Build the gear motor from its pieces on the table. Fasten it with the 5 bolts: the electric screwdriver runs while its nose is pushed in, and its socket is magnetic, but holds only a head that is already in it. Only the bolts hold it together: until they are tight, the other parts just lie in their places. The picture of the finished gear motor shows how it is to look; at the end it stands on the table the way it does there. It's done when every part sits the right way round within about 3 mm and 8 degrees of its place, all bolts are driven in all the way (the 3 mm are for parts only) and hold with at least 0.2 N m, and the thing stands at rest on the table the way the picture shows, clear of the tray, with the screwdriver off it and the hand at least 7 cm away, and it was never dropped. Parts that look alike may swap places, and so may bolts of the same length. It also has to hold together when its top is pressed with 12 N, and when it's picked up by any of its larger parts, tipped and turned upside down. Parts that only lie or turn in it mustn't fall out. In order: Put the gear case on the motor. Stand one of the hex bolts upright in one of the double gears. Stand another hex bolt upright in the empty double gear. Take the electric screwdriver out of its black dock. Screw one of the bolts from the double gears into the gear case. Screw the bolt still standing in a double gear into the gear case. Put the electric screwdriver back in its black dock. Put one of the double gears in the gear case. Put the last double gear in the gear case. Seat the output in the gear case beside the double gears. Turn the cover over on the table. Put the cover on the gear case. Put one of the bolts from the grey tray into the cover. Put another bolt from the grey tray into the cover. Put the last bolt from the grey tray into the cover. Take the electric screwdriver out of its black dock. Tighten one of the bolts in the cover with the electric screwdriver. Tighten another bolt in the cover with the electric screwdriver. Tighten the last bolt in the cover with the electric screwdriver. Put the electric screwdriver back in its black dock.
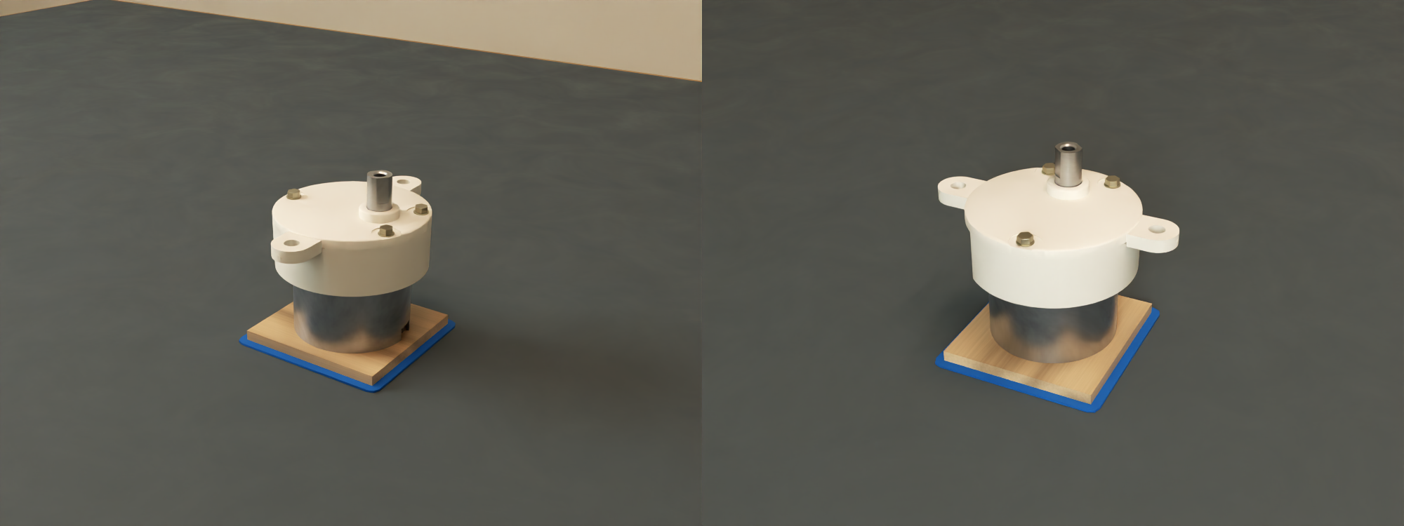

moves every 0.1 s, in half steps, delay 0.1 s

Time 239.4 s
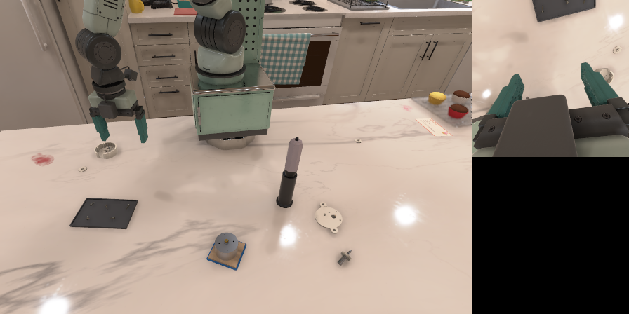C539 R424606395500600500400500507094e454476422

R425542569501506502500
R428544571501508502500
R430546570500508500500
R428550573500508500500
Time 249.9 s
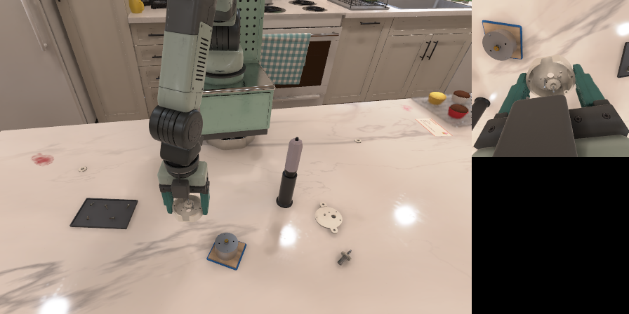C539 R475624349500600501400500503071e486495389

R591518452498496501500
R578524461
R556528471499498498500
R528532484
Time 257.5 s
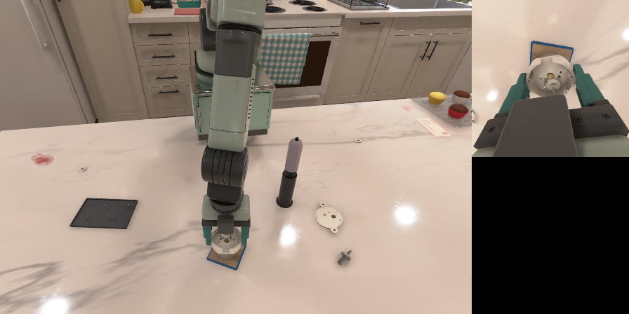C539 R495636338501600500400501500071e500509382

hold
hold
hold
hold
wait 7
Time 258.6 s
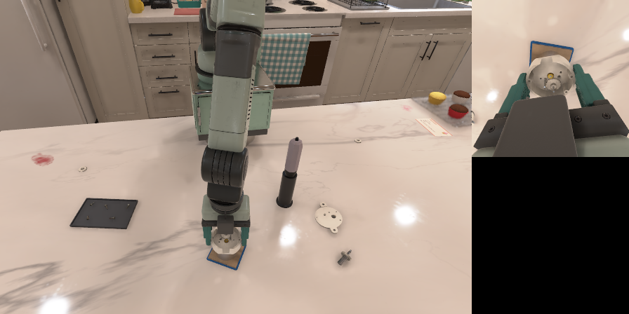C539 R495637338500600500400500500071e500509381

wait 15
R500502500
hold
R500502500
R500502500
hold
hold
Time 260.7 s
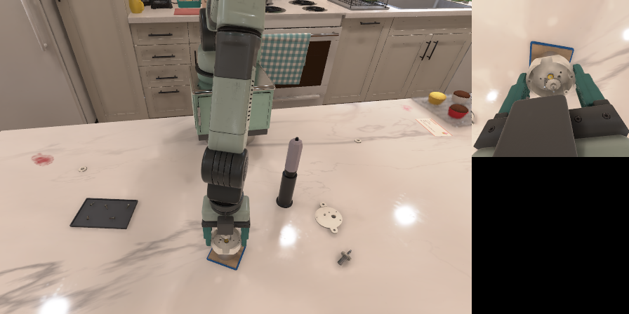C539 R495637338500600500400500500071e500509381

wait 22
R500500500500500500514
hold
hold
hold
hold
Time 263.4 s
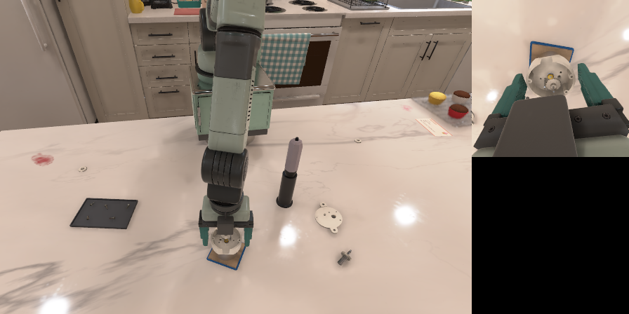C539 R495637338500600500400500500085e500509381

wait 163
R500494500
R500478500
R497460503
R488448507502502499500
R469448513506502498460
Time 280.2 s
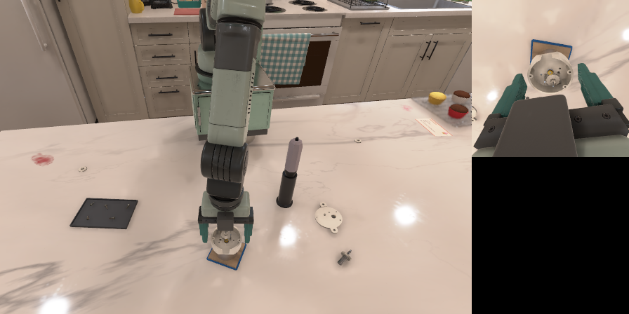C539 R494633338500600500400500500085e500506383

R439458524514504497460
R413468531519508495460e450486503
R400478536523510494460
R397486539525510493460
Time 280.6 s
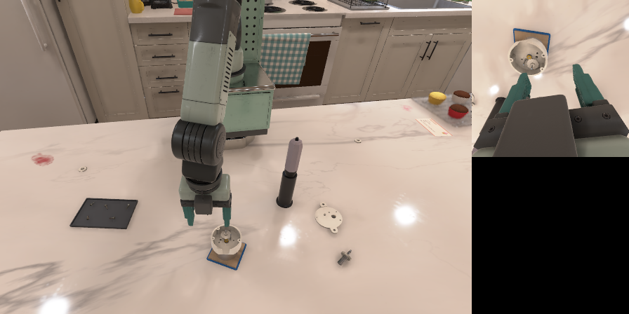C539 R482623343503600509400502504062e492500386

R395492540526510495466
R399496538526508495500
R397500539526508495500
R398504541526510495500
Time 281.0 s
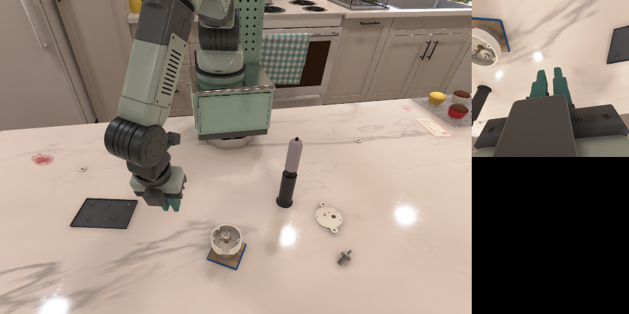C539 R460621351509596526401506512014e479503384

R397506539526510497500
R396510537526508497500
R395512538526508497500
R396516537526508497500
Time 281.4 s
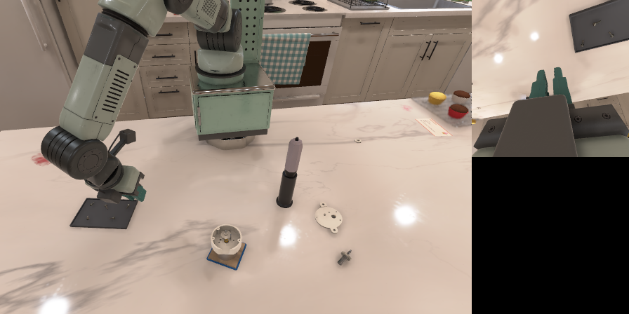C539 R438622360514589544402506520014e465513381

R396520537527508499500
R401526538525508499500
R405536536525506499500
R414544533523506498500
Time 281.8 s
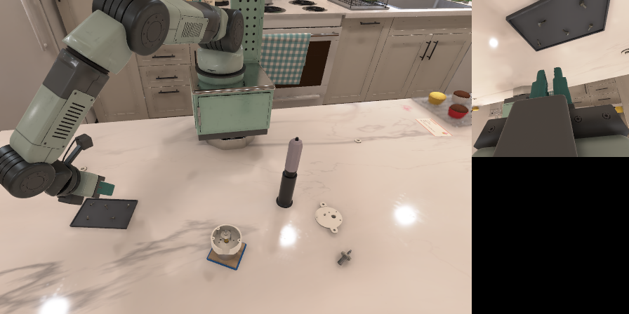C539 R416626368519578559404503527014e450531380

R429556528519506500500
R451558518513504500500
R476552511508500499500
R492536503
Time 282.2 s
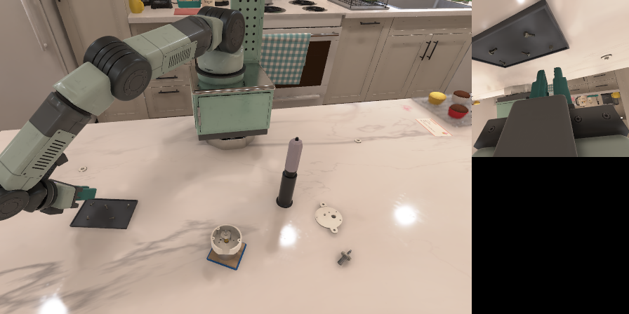C539 R401637374523569569405500531014e437556383

R500518500
R500506500
hold
hold
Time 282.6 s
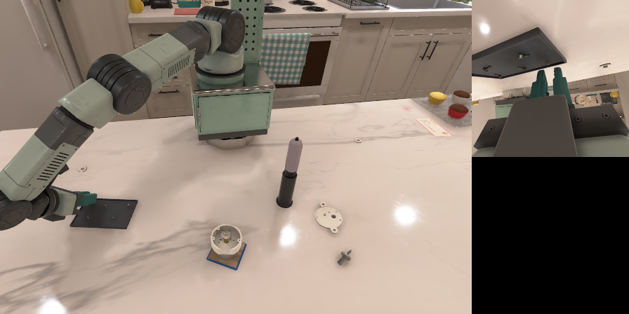C539 R400642374522568570405500530014e436563385

hold
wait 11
R500502500500502500500
R500508500500506500500
R500512500500508500500
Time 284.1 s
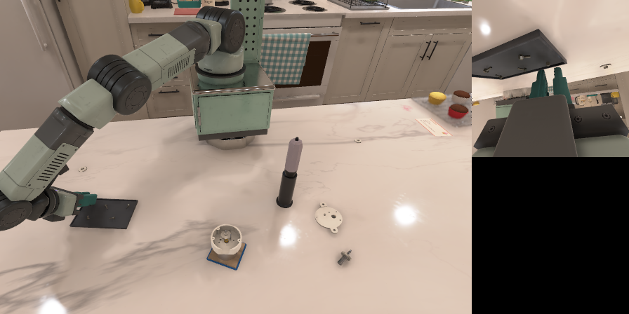C539 R400642374523568569405500532014e435564385

R500512500
R500508500
R500506500
R500504500
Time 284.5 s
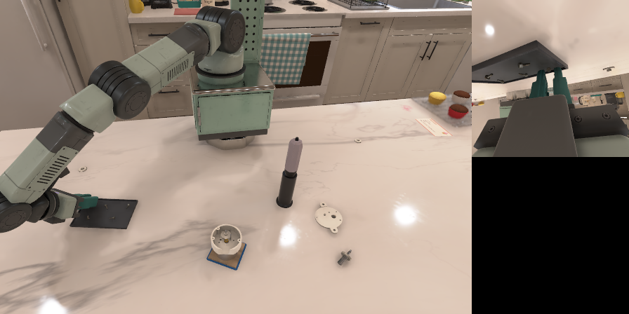C539 R400644374525568569406500534014e435567386

hold
R500502500500500500486
hold
hold
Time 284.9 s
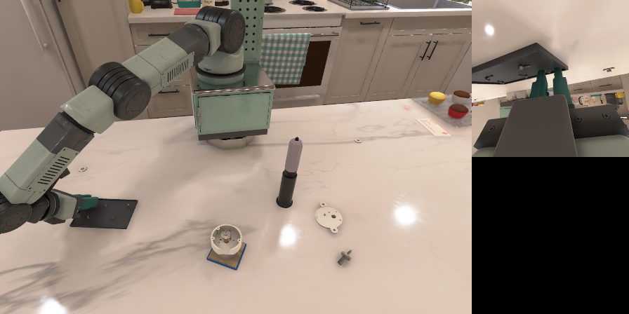C539 R400645374525568569406500534007e434567387

hold
hold
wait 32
R501490502498500501500
R501474502
